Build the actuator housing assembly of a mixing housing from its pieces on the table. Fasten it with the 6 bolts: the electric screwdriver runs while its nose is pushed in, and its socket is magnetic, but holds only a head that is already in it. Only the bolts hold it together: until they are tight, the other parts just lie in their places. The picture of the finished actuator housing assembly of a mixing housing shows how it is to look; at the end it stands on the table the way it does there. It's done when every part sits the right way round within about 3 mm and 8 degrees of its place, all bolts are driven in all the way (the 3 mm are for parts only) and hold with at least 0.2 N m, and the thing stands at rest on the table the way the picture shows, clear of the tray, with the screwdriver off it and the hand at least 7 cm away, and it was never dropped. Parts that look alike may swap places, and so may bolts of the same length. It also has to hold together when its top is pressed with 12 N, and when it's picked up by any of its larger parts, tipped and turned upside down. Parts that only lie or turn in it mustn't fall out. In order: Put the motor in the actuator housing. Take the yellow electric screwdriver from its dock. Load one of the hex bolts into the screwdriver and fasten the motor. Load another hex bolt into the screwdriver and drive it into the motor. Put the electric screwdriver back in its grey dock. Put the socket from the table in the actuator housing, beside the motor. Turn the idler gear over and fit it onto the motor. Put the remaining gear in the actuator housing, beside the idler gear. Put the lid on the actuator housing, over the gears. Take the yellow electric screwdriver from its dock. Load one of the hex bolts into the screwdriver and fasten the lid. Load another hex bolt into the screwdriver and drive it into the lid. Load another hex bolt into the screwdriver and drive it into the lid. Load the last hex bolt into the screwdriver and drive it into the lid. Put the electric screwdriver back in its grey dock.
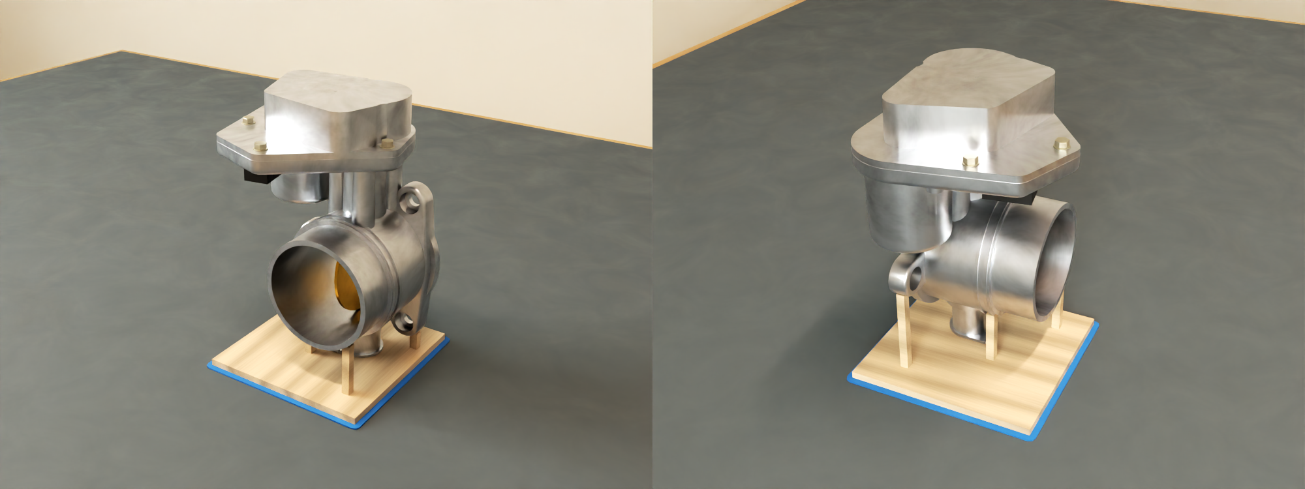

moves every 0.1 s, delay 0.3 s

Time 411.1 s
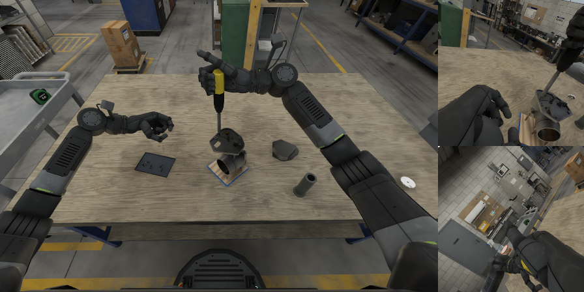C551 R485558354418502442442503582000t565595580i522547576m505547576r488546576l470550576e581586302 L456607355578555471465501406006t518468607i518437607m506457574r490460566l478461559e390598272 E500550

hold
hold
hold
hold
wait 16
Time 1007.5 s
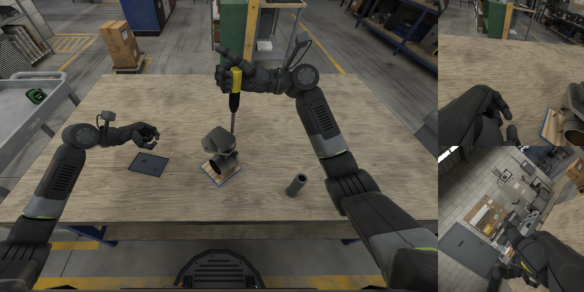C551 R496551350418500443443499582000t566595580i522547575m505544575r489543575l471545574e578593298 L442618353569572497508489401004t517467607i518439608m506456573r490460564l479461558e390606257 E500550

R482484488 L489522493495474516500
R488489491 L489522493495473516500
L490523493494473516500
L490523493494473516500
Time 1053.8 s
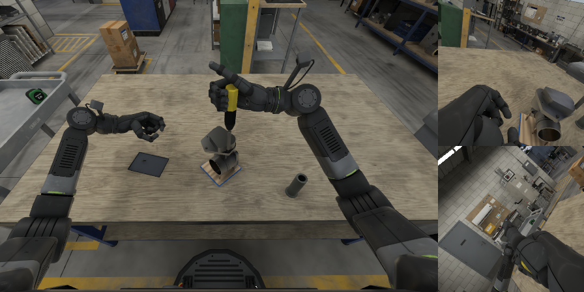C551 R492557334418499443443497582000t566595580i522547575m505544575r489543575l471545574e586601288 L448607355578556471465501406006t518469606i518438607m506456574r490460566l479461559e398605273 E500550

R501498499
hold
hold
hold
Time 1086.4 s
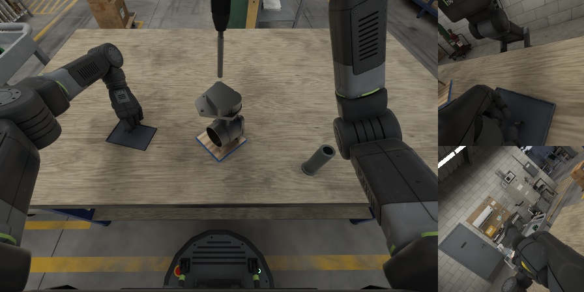C558 R486504330418499443443497582000t564595579i522546574m505543574r489542574l471544574e573570306 L417619348484598486443502582004t518467606i518439608m507457574r490460566l479461560e407556303 E500550

L499505497
hold
hold
hold
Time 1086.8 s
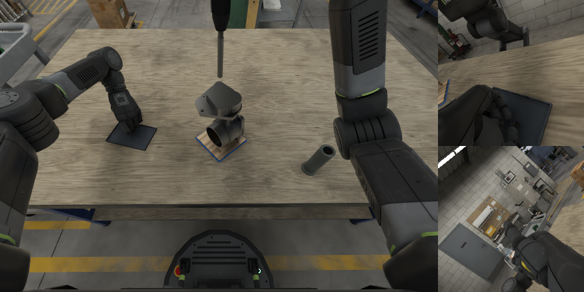C558 R486504330418499443443497582000t564595579i522546574m505543574r489542574l471544574e573570306 L416621347484598486443502582004t518467606i518439608m507457574r490460566l479461560e406557303 E500550

hold
L501499499
L501500499
L501502499
L501503498
L501502498
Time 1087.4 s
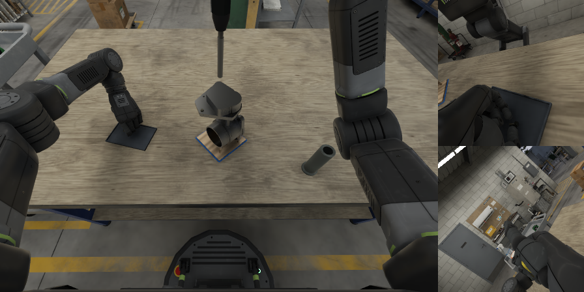C558 R486504330418499443443497582000t564595579i522546574m505543574r489542574l471544574e573570306 L416622347484598486443502582004t518467606i518439608m507457574r490460566l479461560e406557303 E500550

L501501498
hold
hold
Lt500497500i501503499r500500499l500500499
Lt500495499i501505498m500500497r500500497l500500497
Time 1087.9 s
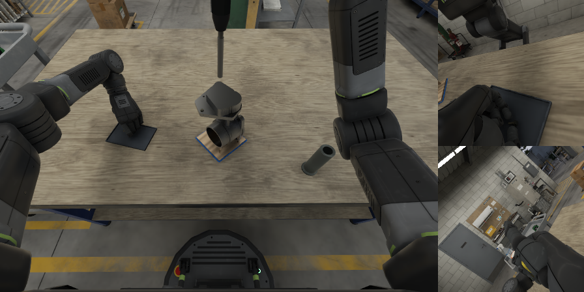C558 R486504330418499443443497582000t564595579i522546574m505543574r489542574l471544574e573570306 L416623347484598486443502582004t518467606i518439608m507457574r490460566l479461560e406558303 E500550

Lt500495498i501505498
Lt500496499m500500497r500500497l501500497
Li500502499m500500497r500500497l501499498
L501498499t500498500i500502500m500500497r500500497l501499498
Li500502500m500500497r500500497l500500498
Lt500498500i500502500m500500497r500500497l500500498
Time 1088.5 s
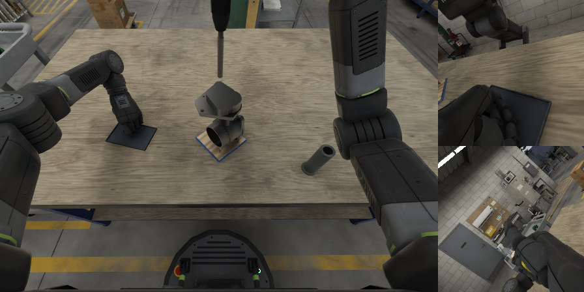C558 R486504330418499443443497582000t564595579i522546574m505543574r489542574l471544574e573570306 L416623347484598486443502582000t518462604i519444606m507457571r490460563l479461556e406558303 E500550

Lt500497500i501503500m500500497l500500498
Lm500500497r500499498l500499498
Lt500497499m500499498
R501499499 Lt500496498i500504498r500499499l500499499
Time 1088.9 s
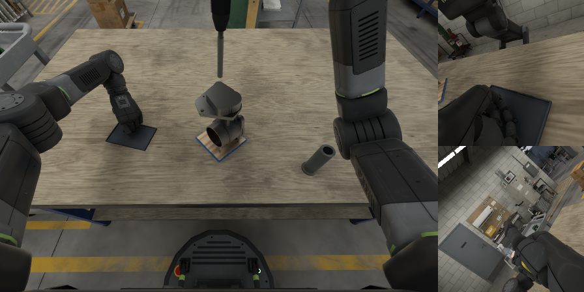C558 R486504330418499443443497582000t564595579i522546574m505543574r489542574l471544574e573570306 L416623347484598486443502582000t518460604i519445606m507457566r490460559l479460553e407558303 E500550

Lm500499499r499499499
Lm500499499l500499499
Lr500499499
Lr500499499
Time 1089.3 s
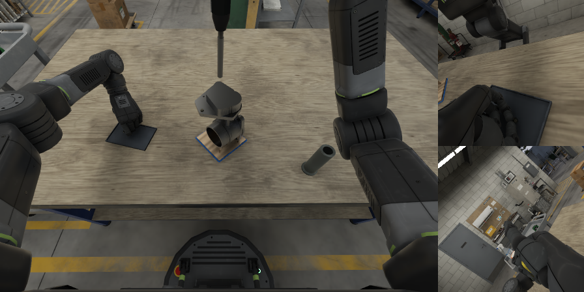C558 R486504330418499443443497582000t564595579i522546574m505543574r489542574l471544574e573570306 L416623347484598486443502582000t518460605i519446607m507456564r490459557l479459552e407558303 E500550

Lr500498499
hold
hold
Lt500496499
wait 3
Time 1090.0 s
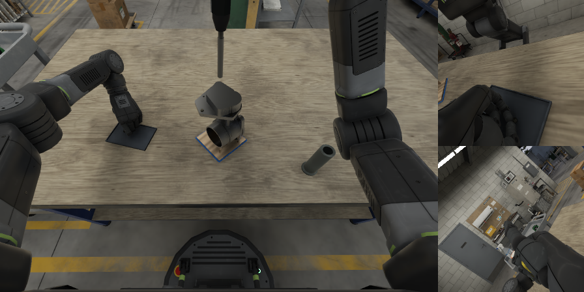C558 R486504330418499443443497582000t564595579i522546574m505543574r489542574l471544574e573570306 L416623347484598486443502582000t518460605i519446607m507455563r490457556l478458551e407558303 E500550

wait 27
L500498498t500497499
L500494498
L500490498
L500485498i501505497
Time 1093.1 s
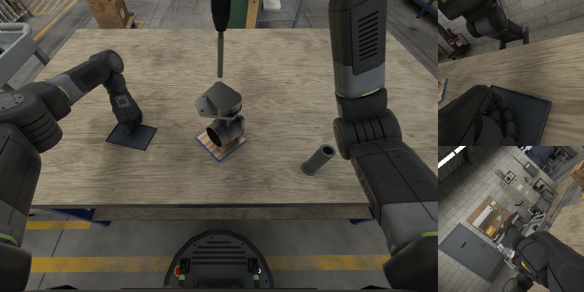C558 R486504330418499443443497582000t564595579i522546574m505543574r489542574l471544574e573570306 L416623347484598486443502582000t518460605i519446607m507455563r490457556l478458551e407558303 E500550

L501479498t500496498
L501471499
L505465499500497499500
L511465497499488497500
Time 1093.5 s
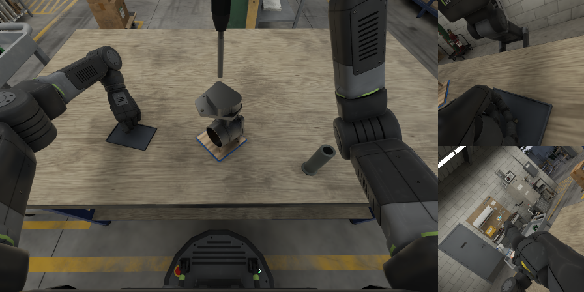C558 R486504330418499443443497582000t564595579i522546574m505543574r489542574l471544574e573570306 L416618347484598486443502582000t518460605i519446607m507455563r490457556l478458551e404555302 E500550

L518469495497479494500
L521475494495473492500e486496492
L521480494493471492500
L519482494491470492500
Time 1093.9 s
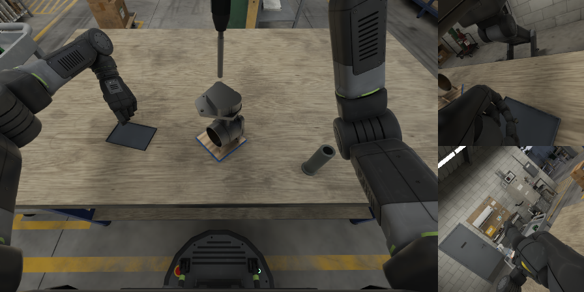C558 R486504330418499443443497582000t564595579i522546574m505543574r489542574l471544574e573570306 L420606346490598483432505573000t518460605i519446607m507455563r490457556l478458551e400551300 E500550

L519484494489470491500
L517484495487471490500
L516485495485473490500
L516486496484474490500e484507486
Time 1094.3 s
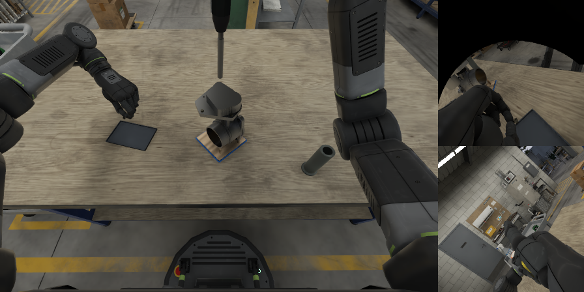C558 R486504330418499443443497582000t564595579i522546574m505543574r489542574l471544574e573570306 L427600344506596473413518545000t518460605i519446607m507455563r490457556l478458551e395551297 E500550

L516487496483474490500
L516488495482475490500
L516487495481476489500e484521478
L515488495481477489500e486528477
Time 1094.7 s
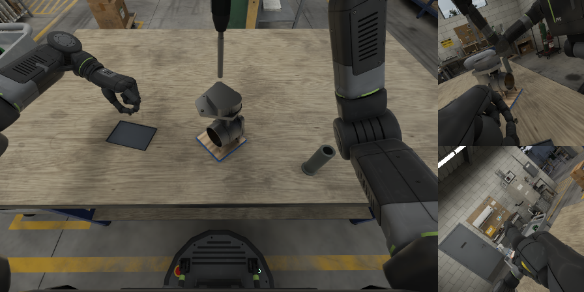C558 R486504330418499443443497582000t564595579i522546574m505543574r489542574l471544574e574569306 L434594342530587462407535507000t518460605i519446607m507455563r490457556l478458551e388554291 E500550

L514488495480477489500e488531475
L514488494479478488500e489529474
R499498498 L515489494478479487500e490529472
R493497498 L515490494478480486500e492529472
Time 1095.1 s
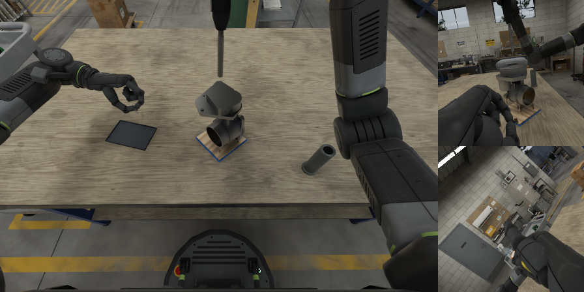C558 R486504330418499443443497582000t564595579i522546574m505543574r489542574l471544574e574569306 L441588341555571455416544468000t518460605i519446607m507455563r490457556l478458551e382560283 E500550

R484494498 L515490494478481486500e494529471
R476490498 L514489493478482485500e496528470
R469488496e488483508 L515490492478483485500e498529470
R461486495e493472509 L516490493478484484500e502530470
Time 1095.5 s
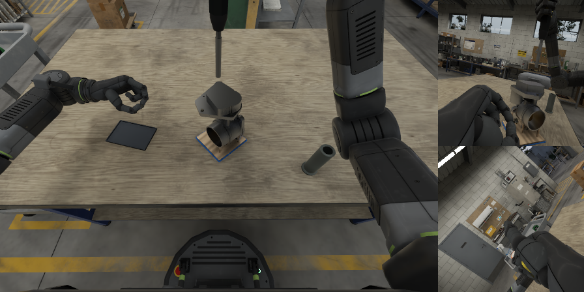C558 R483504330418499443443497582000t564596579i522546574m505543574r489542574l471544574e572569306 L448583339580542457441541431000t518460605i519446607m507455563r490457556l478458551e377574270 E500550

R457486494e490470509 L517490493478485483500e505531471
R454486493 L517490493478485481500e509533470
R455487493 L517491492479486481500e512533470
R459487493 L516491493480488482500t501496498e515531473
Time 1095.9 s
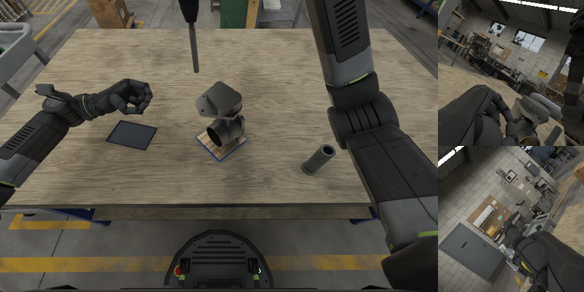C558 R470500329418500443443497582000t564596579i522546574m505543574r489542574l471544574e568563309 L453579338593516466463529412000t518460605i519446607m507455563r490457556l478458551e376582261 E500550

R466488494 L515491494483490484500e516527478
R476492496 L512493495487492487500e514521484
R484495498 L509495496491495491500
R493497499 L505497498496497495500e507508494
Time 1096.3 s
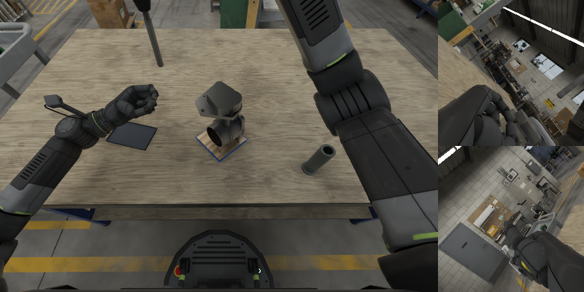C558 R453495327418500443443497582000t564596579i522546574m505543574r489542574l471544574e559554312 L460575336597486483484509402000t518460606i519446607m507455563r490457556l478458551e381595249 E500550

hold
L501499499500500500500
L501499499
hold
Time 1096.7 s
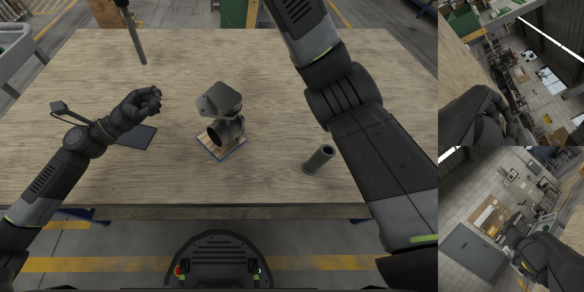C558 R447494327418500443443497582000t564596579i522546574m505543574r489542574l471544574e553551312 L462573335596473491491500400000t518460606i519446607m507455563r490457556l478458551e384600245 E500550

hold
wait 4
Li501504498
hold
hold
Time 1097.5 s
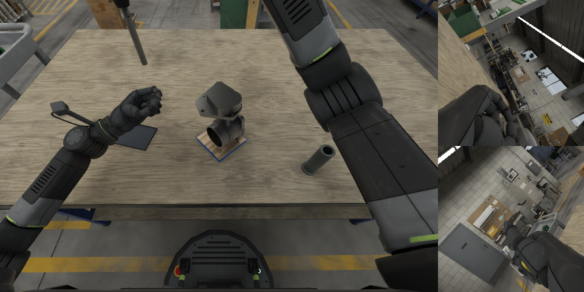C558 R447494327418499443443497582000t564596579i522546574m505543574r489542574l471544574e553551312 L462573335596473491491500400000t518460606i519446607m507455563r490457556l478458551e385601245 E500550

hold
hold
hold
hold
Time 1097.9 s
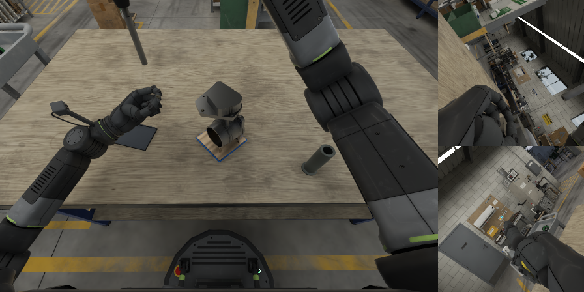C558 R447494327418499443443497582000t564596579i522546574m505543574r489542574l471544574e553551312 L462573335596474491491500400000t518460606i519446607m507455563r490457556l478458551e385601245 E500550

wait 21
L501498499
R502498497501496500500 L501493499501503500500
R503498496501492500500 L501487499501507500500
R503498496500489500500 L501480500502512501500
R503498496500489499500 L500475500502515501500e501492526
L500472499502517501500e505495528
R503498497501497500500 L500472498502517501500
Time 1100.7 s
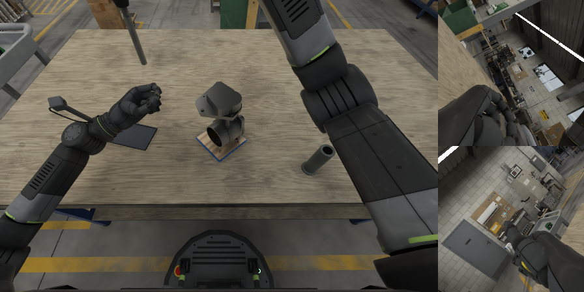C558 R448494326423499437437497577000t564596579i522546574m505543574r489542574l471544574e550552312 L462569335595474483483501402000t518460606i519446607m507455563r490457556l478458551e384599249 E500550

L501476498502514501500
L501481498502511500500
L501489499
L501494499
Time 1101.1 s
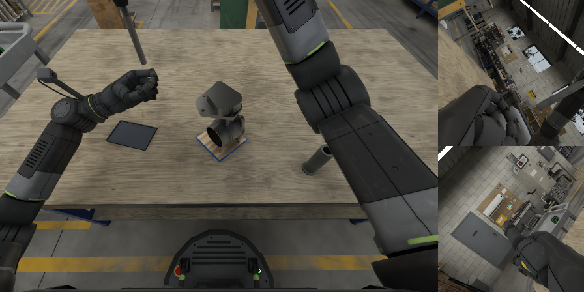C558 R449494325427499432432497573000t564596579i522546574m505543574r489542574l471544574e548552312 L462560334590475464464503407000t518460606i519446607m507455563r490457556l478458551e385597256 E500550

hold
hold
hold
R501498499
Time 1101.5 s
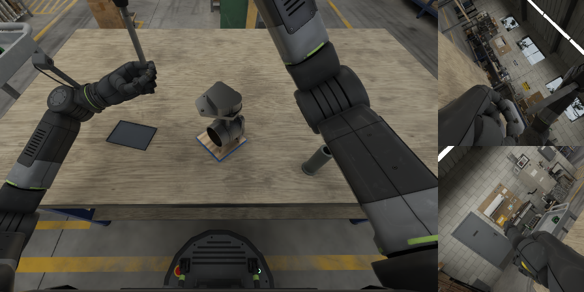C558 R449494325427499432432497573000t564596579i522546574m505543574r489542574l471544574e548552312 L462556334587476458457504410000t518460606i519446607m507455563r490457556l478458551e386595262 E500550

hold
hold
hold
hold
hold
hold
hold
hold
hold
hold
hold
hold
hold
hold
hold
Lt501495497
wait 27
Li500503499
hold
hold
hold
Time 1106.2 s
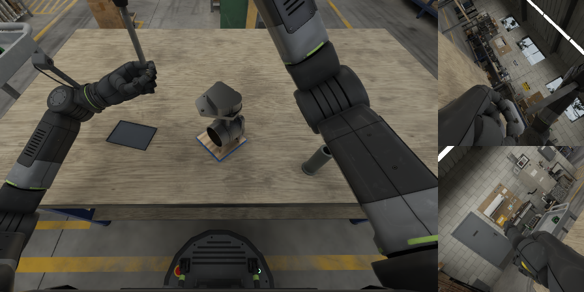C558 R448494325427499432432497573000t564596579i522546574m505543574r489542574l471544574e548552312 L462557334587476458458504410000t518460606i519446607m507455563r490457556l478458551e386595262 E500550

hold
hold
L500496499500501501500i501504498
L500491500500503501500
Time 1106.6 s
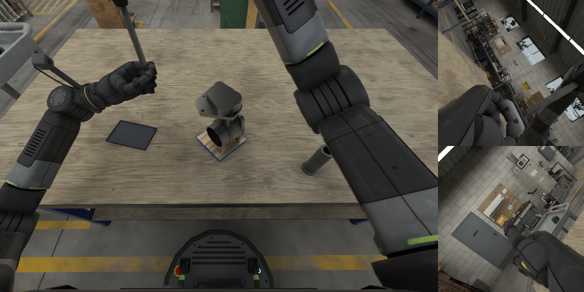C558 R448494325427499432432497573000t564596579i522546574m505543574r489542574l471544574e548552312 L462557334587476458458504410000t518460606i519446607m507455563r490457556l478458551e386595262 E500550

L499487501500504502500
L500487501
L500490500
L501495499500501500500
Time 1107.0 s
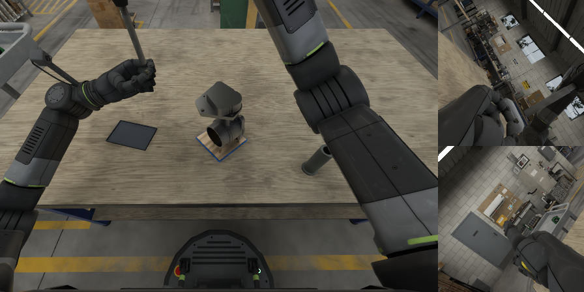C558 R448494325427499432432497573000t564596579i522546574m505543574r489542574l471544574e548552312 L461554334586476455455504411000t519460606i519446607m507455563r490457556l478458551e386593264 E500550

hold
hold
hold
hold
